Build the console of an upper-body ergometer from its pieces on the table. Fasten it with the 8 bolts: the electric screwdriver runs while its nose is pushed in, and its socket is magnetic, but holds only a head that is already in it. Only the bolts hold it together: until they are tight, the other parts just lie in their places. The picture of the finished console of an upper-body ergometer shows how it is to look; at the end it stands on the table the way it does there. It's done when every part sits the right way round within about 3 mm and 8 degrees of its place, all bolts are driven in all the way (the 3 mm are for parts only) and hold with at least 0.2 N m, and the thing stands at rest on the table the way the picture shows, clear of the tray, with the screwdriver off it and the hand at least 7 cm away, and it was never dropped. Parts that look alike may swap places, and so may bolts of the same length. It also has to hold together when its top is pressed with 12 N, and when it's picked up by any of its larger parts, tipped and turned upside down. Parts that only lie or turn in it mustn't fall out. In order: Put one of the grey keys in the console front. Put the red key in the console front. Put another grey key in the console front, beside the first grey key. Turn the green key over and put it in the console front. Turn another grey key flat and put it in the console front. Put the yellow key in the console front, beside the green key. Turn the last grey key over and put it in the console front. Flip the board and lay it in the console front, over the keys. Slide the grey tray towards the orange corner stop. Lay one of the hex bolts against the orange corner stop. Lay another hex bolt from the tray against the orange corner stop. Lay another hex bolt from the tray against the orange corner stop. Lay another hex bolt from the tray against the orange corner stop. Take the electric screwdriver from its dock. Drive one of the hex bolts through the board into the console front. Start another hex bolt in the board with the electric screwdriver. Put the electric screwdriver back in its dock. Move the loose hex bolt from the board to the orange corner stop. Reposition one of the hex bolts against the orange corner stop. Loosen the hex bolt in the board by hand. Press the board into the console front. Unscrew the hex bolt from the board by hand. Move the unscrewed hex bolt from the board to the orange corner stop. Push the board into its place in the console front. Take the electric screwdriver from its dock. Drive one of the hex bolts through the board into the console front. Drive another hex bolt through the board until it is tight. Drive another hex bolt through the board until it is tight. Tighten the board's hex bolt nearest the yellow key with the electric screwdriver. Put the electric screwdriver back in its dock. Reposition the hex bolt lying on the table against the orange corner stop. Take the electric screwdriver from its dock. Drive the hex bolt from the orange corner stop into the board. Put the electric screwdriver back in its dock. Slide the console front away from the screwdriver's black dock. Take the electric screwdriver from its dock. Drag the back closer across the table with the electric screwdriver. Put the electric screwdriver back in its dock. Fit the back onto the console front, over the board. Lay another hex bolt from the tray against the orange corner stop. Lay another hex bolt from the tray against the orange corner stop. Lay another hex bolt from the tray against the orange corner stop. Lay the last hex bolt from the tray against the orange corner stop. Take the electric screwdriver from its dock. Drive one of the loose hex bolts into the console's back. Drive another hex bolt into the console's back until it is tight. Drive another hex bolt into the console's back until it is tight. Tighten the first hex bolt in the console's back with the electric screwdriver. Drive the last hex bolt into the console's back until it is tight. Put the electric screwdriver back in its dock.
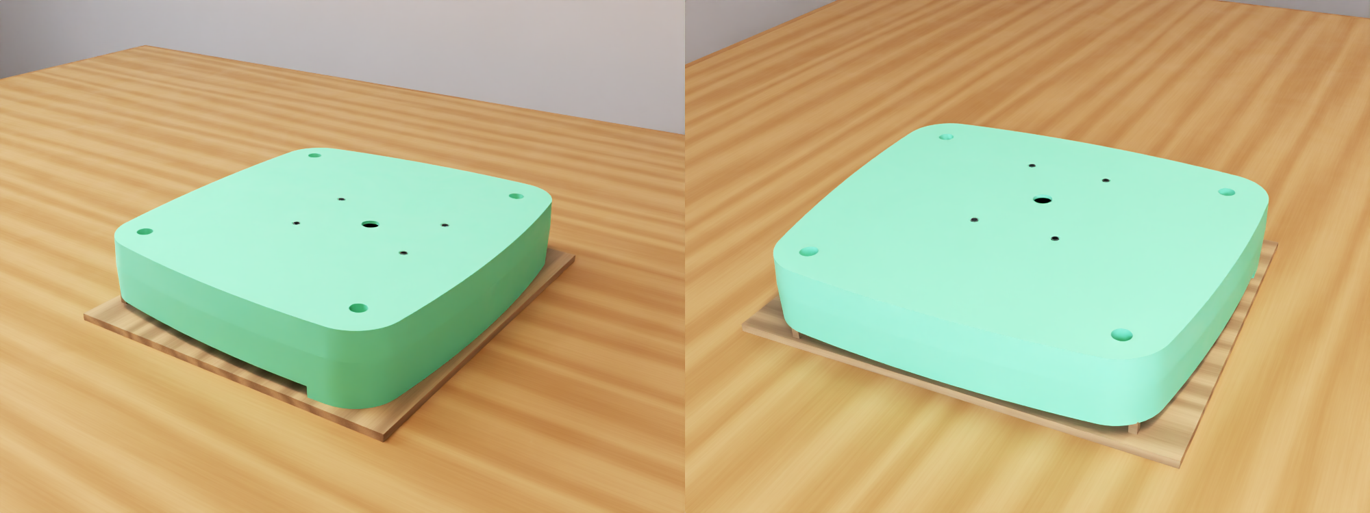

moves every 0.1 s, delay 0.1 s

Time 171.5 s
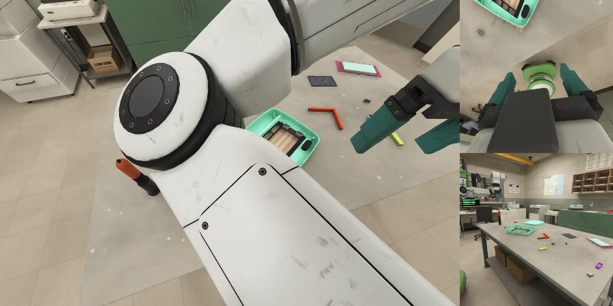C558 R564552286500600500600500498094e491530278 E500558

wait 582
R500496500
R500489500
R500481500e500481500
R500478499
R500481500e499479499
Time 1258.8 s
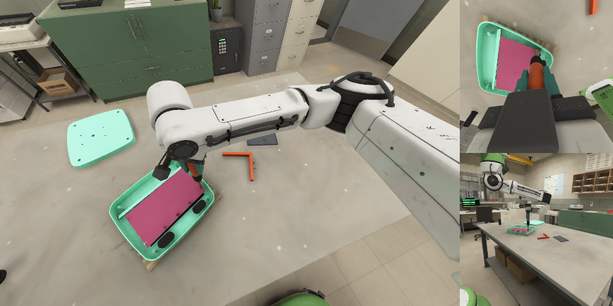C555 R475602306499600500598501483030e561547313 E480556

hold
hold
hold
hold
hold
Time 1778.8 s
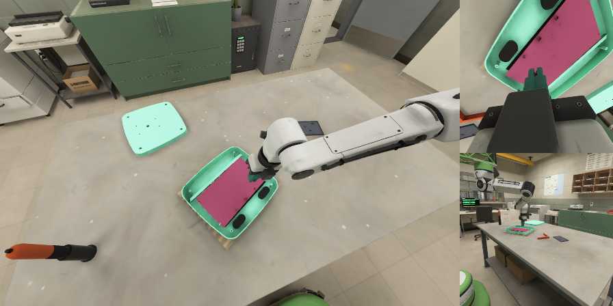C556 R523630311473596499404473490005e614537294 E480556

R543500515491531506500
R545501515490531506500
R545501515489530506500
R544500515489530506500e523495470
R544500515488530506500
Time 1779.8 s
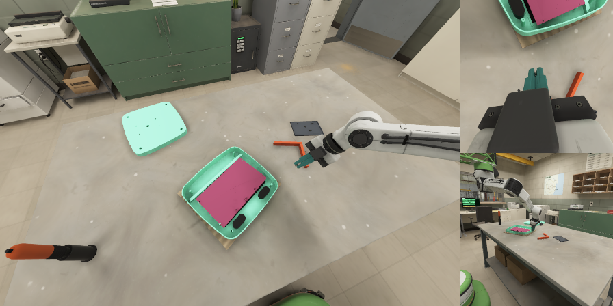C556 R566633326453588500454476586005e637539266 E480556

R542514515485527506500
R539514514485526506500
R532511512488521504500e499512498
R522508509492515503500
R512504505496508501500
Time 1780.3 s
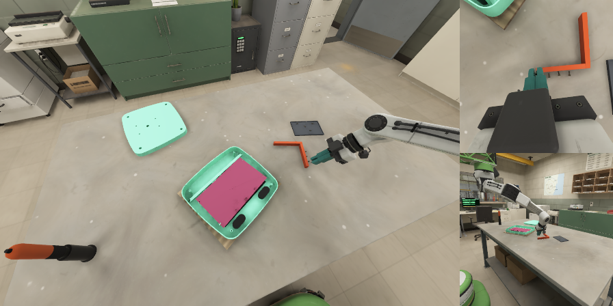C556 R586639334444583501499498600005e637547261 E480556

hold
hold
R500500500500500500500
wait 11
R500503499
R499508499
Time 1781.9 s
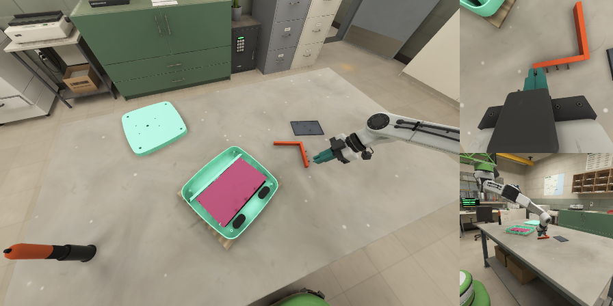C556 R587640335444583502503499600005e636548262 E480556

R499513499
R499515499e496508504
R499514499
R500512500
R501509499
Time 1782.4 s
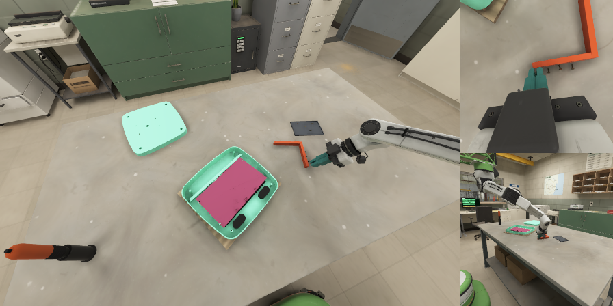C556 R586647334444583502502499600005e635552262 E480556

hold
R500501500
hold
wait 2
R500501500
R499502500
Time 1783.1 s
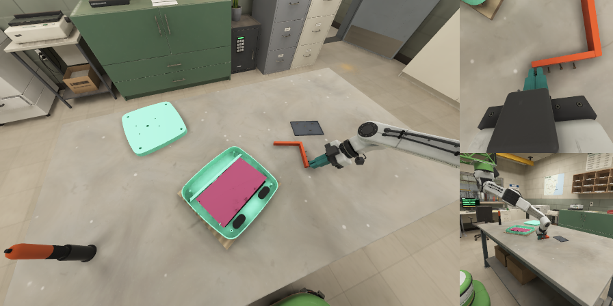C556 R587648334444583502502499600005e635553263 E480556

R499503500
R499503500
R500503500
R500500500
hold
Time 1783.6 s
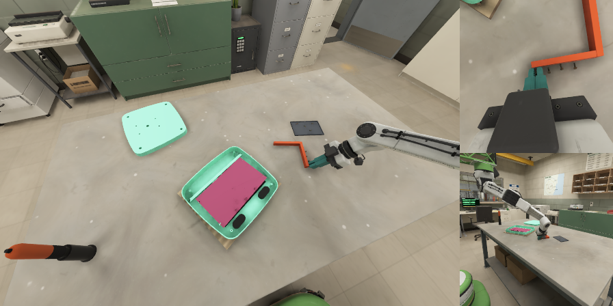C556 R586649334444583502502499600005e635554263 E480556

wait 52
R500500500500500500514
R500500500500500500505
hold
hold
hold
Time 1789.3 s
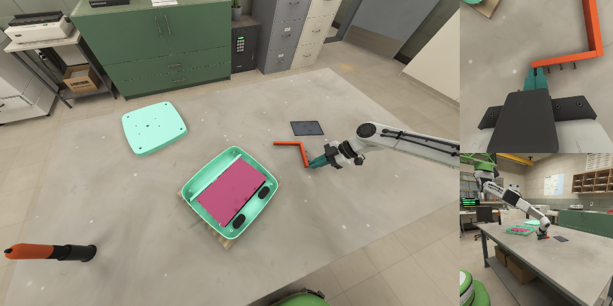C556 R586649334444583502502499600005e635554263 E480556

hold
hold
hold
hold
hold
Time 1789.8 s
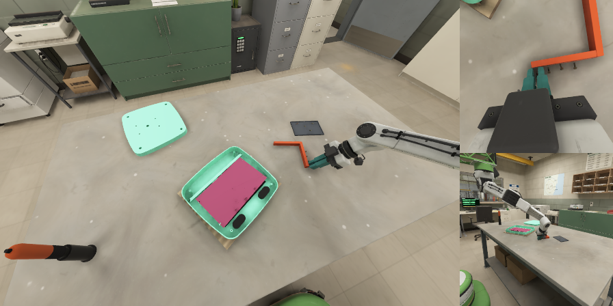C556 R586650334444583502502499600009e635554263 E480556

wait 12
R500499500
R500496500
R500491500500500500531
R500487500
R499485499
R499483499
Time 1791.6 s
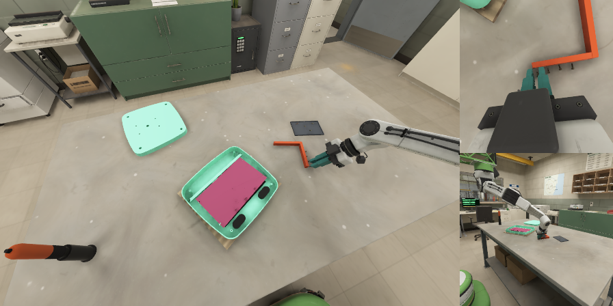C556 R586645334444583502502499600021e636551262 E480556

R499480500
R499479500e504485499
R500482500
R501488500
hold
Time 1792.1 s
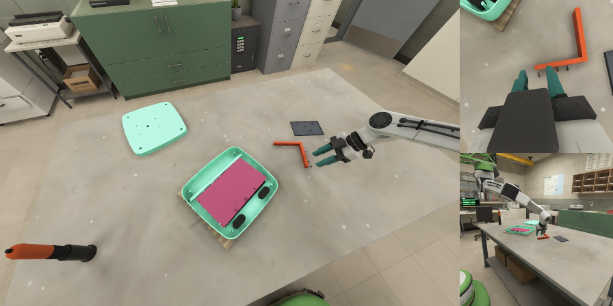C556 R586636334444583502502499600040e638545261 E480556

hold
hold
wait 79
R497499499499501500484
R488495495498503498500
R477492490497506495500e502477505
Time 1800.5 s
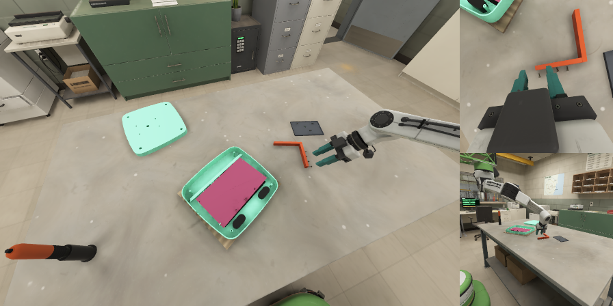C556 R584635333445583501504501600037e638544261 E480556

R467489484496508492500
R460488479495510491500
R456489478495511491500
R456493478494511491500
R456496477494512490500
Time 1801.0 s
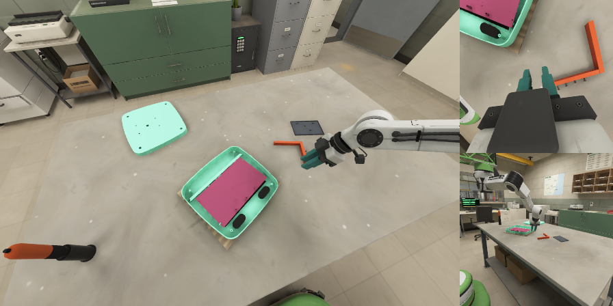C556 R564630325459591502522507597024e634527270 E480556

R456498476495512490500
R455500478495512490500
R455501480496513490500
R454501481497513490500
R453501481498513490500
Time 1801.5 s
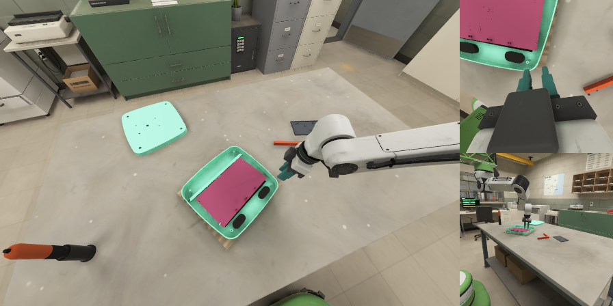C556 R540630313477597502544509589024e625534283 E480556

R454504480498513490500e460525538
R456507478497513490500
R459508477497512490500
R463507477498511491500
R471507481499509493500
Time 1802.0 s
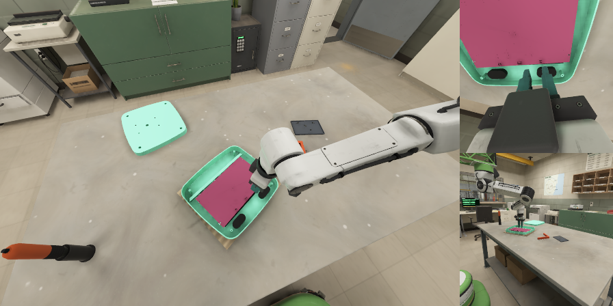C556 R518632302495600501564503577024e603547301 E480556

R480505486499506495500
R490502493
R497500498500501499500
hold
hold
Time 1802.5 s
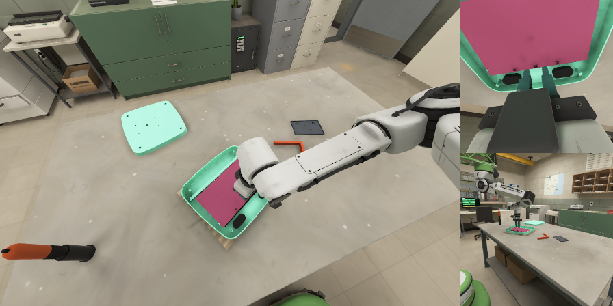C556 R513634298500600500568500573024e595551305 E480556

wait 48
R500503499500500500496
R499510498
R499515497
R500515499500500500506
R500513500
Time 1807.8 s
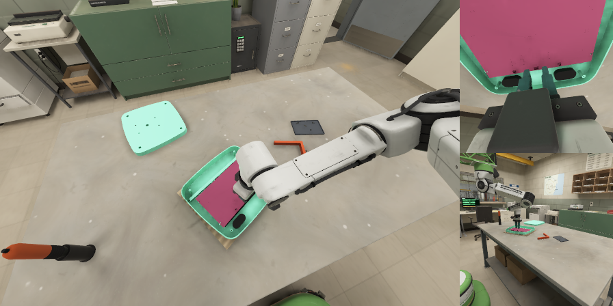C556 R512638298500600500568500573024e594553304 E480556

R500511500
R500508500
R500503500
hold
hold
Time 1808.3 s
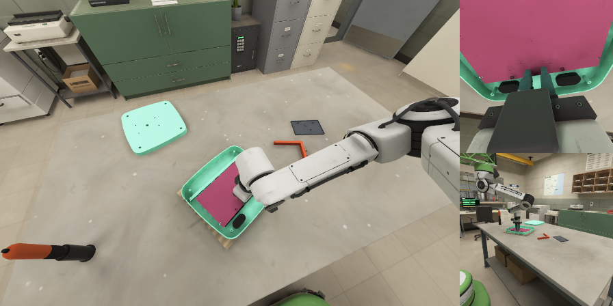C556 R512642298500600500568500573020e594557303 E480556

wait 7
R500500500
R500502500
R500504500
R500505499
R500504499
R500504499
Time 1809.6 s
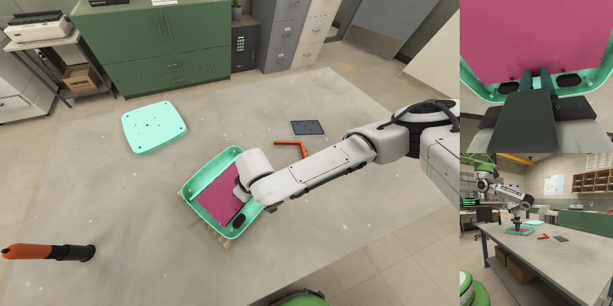C556 R512644298500600500568500573020e594558303 E480556

R500500500
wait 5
R500500499500500500480
hold
hold
hold
hold
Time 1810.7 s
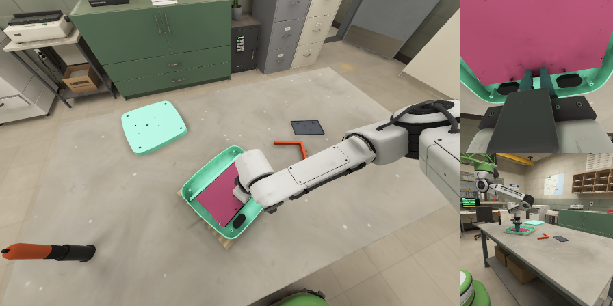C556 R512644298500600500568500573011e594558303 E480556

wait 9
R500499499
hold
hold
hold
hold
hold
hold
R499498499
hold
R499497499
R500496499
R500500500
hold
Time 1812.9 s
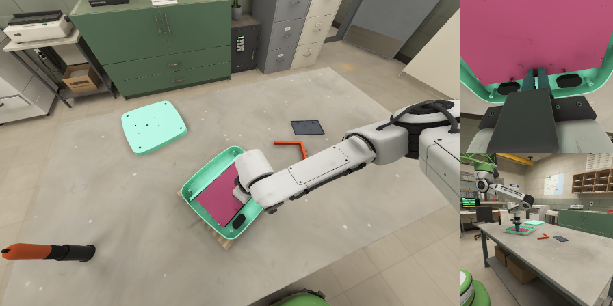C556 R512644297500600500568500573011e594558303 E480556

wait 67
R500499500
R500498501
hold
hold
hold
hold
hold
hold
hold
hold
hold
hold
hold
hold
R500497500
R501496500
hold
hold
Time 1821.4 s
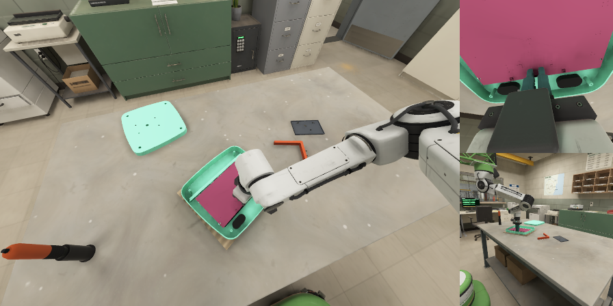C556 R512644297500600500568500573011e594558303 E480556

hold
hold
hold
hold
hold
hold
hold
hold
R500497500
hold
R500496500
hold
hold
R500497500
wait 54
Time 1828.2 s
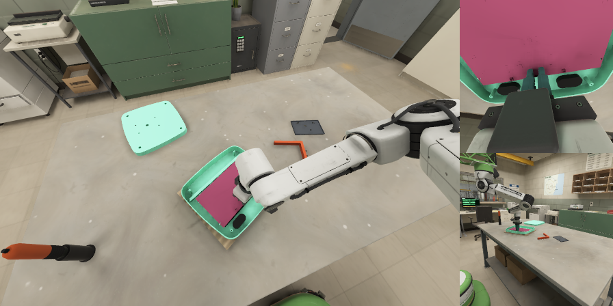C556 R513643298500600500568500573011e594557303 E480556

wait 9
R500498500
R500499500
hold
R500499500
R499499500
R499500500
hold
